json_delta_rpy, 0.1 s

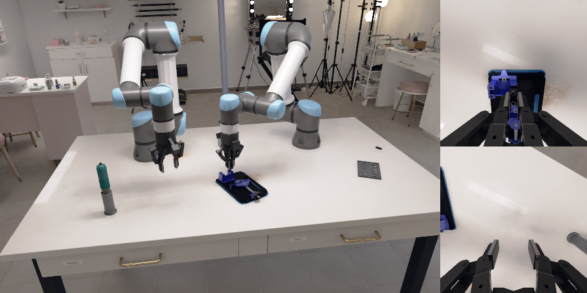R 492 -290 171, 0 1 -100, 42 -91 -1, 50. L 367 -37 91, 0 0 -100, -41 91 0, 12. Camera 1625 -210 785, -89 9 -44, 12 99 -3

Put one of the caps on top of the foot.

{"left": {"position": {"x": 0.0, "y": -0.3, "z": -0.4}, "grip": 0.00}}
